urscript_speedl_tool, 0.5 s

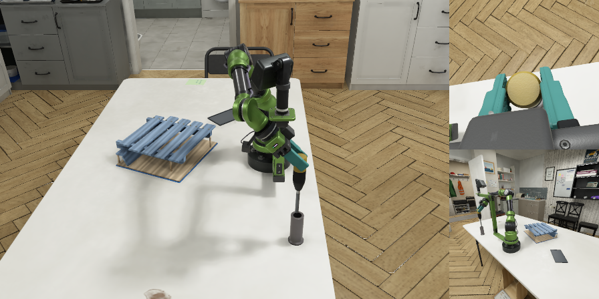R 189 681 1045, 70 71 -5, -7 0 -100, 36. Camera 971, -2 52 85, 100 3 0

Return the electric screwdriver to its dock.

speedl(in_tool([-0.066, 0.002, 0.072, 0.00, 0.00, 0.00]), a=5)
rq_move(255)
